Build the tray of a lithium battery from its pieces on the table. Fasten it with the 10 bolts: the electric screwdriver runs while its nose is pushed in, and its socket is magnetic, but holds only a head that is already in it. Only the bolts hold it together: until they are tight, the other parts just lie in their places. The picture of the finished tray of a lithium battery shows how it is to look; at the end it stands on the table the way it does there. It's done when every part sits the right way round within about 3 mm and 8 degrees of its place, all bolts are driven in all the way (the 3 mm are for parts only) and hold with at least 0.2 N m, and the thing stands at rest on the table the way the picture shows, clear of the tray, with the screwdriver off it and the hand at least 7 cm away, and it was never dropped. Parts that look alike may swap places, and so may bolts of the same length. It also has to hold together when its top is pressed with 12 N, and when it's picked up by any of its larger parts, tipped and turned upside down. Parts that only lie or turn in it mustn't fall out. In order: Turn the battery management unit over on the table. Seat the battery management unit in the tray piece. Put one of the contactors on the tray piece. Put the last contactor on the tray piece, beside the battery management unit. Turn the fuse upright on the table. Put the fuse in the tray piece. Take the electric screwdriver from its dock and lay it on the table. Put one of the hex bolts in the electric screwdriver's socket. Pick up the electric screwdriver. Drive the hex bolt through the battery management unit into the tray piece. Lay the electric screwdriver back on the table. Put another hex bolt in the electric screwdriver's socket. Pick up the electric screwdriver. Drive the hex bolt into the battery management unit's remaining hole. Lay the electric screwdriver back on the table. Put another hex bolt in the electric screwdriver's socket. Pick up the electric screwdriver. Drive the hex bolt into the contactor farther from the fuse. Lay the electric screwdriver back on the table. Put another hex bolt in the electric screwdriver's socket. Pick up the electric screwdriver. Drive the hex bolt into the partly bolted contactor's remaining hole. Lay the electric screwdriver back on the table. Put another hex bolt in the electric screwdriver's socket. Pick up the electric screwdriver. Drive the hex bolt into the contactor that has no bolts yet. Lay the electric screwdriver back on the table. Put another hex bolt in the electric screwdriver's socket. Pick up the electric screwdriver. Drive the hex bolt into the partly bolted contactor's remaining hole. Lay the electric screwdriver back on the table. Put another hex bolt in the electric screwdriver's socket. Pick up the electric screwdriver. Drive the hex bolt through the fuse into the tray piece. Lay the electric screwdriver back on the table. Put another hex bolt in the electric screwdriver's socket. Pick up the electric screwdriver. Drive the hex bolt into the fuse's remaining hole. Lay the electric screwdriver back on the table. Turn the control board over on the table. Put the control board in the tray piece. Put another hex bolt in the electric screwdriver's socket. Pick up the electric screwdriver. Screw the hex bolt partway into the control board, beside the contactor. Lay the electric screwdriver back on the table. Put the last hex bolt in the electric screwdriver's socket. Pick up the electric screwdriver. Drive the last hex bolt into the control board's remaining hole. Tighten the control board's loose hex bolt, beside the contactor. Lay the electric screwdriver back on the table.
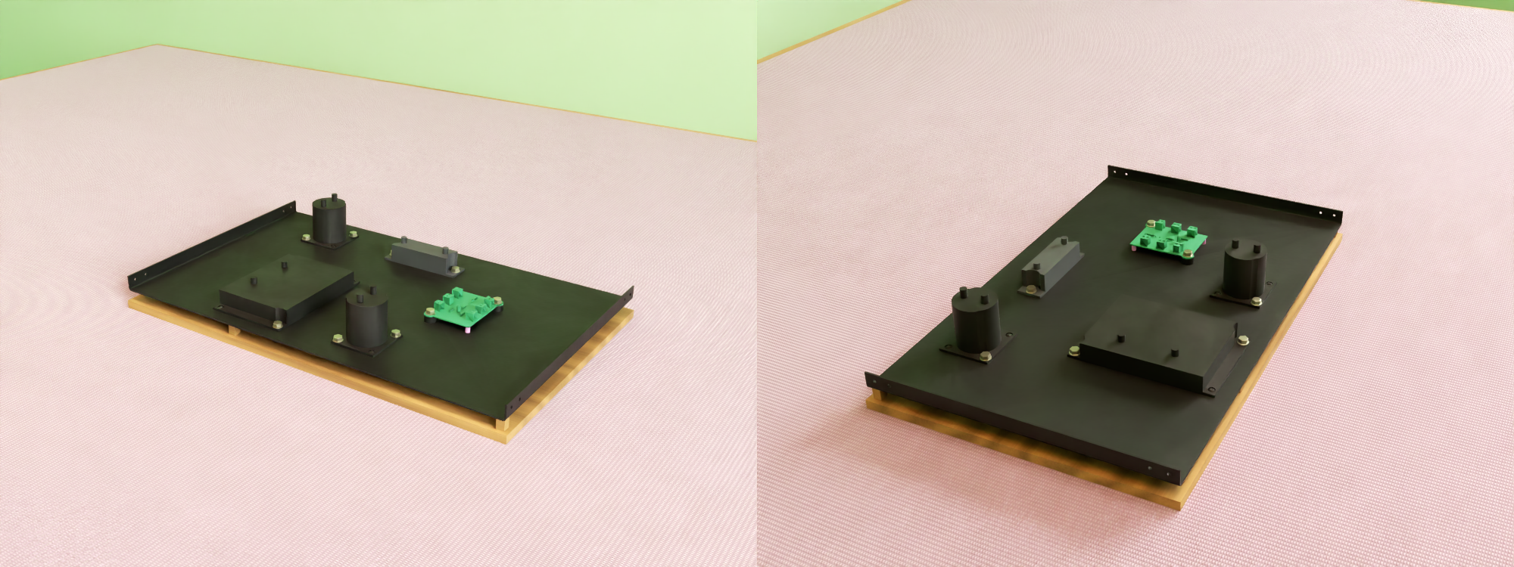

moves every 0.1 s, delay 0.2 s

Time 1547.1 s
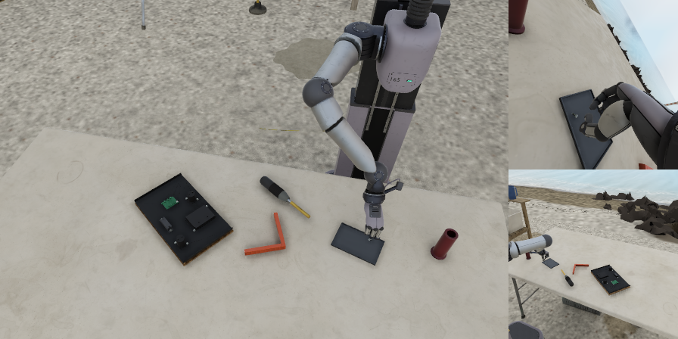C549 R590770413499600500494500400000t515530588i517541587m505537560r492534554e546682477

Rt499497503m500500502
Ri498509504
Rt500498502m500500502
Rt500499501m500500501
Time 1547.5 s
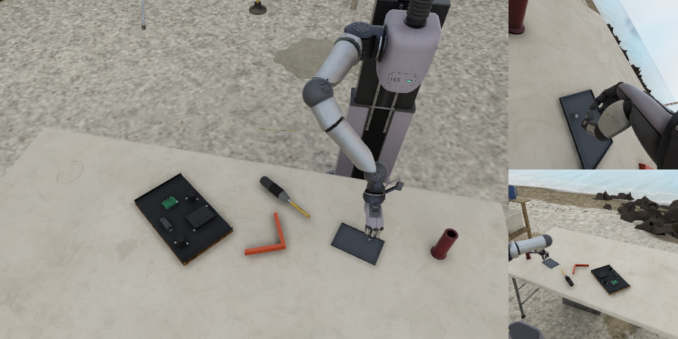C549 R590770413499600500494500400001t515530590i515549591m505537561r492534555e546682477

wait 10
R501502500501500500500
R501511499505499500500
R502521498508498500500
R503526498508498499500
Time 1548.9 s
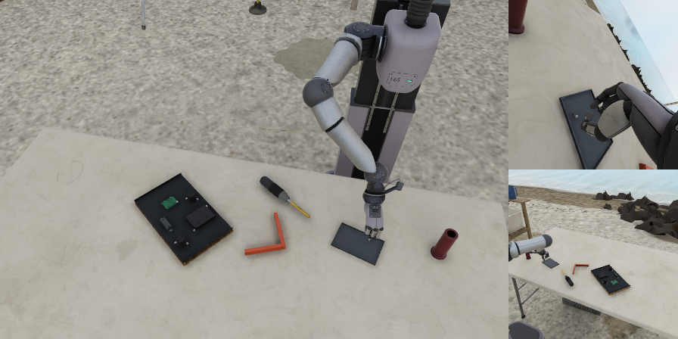C549 R590771413499600501494501400003t514528591i515550592m505537562r492534556e547683476

R503525498506498499500
R502516499504499500500
hold
hold
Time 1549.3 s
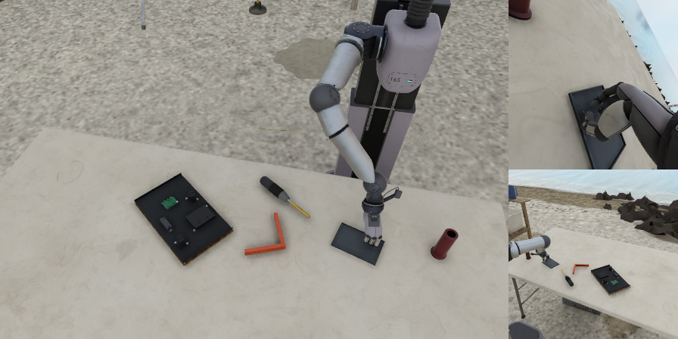C549 R590779413500600510496510401002t514528591i515550592m505537562r492534556e552686474

R501500501
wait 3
R501501500
R500503500
R499504500
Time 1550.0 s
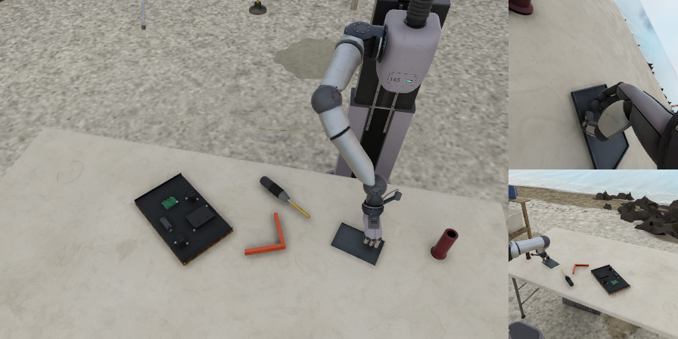C549 R590780413499599510496510401002t514528591i515550592m505537562r492534556e553686474

R499505501
R500504501
R500505501
R501499501
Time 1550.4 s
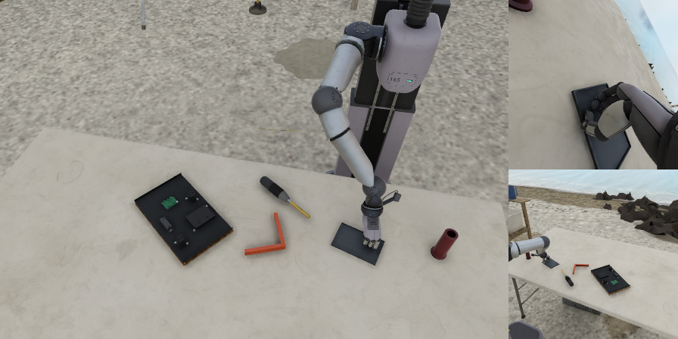C549 R590781412499599510496510401002t514528591i515550591m505537562r492534556e553687474

hold
Ri500501502
hold
hold
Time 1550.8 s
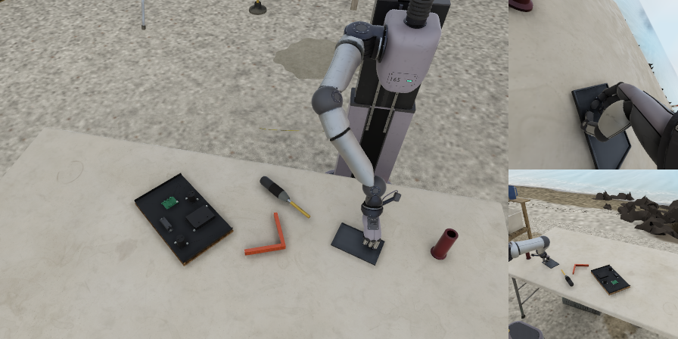C549 R590781413499599510496510401002t514528591i515550591m505537562r492534556e553687474

hold
Ri499501501
R500499501
R501498503
R500498503
R501498503
Ri500500499
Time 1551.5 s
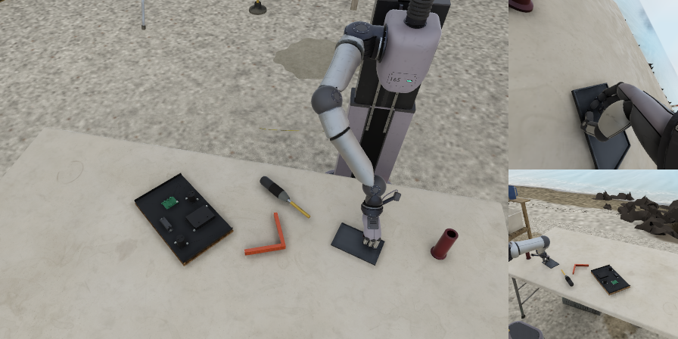C549 R590781413499599510496510401003t514528591i515551593m505537562r492534556e552687474

hold
Ri500499499
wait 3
R501501500
R501503501
R501504501
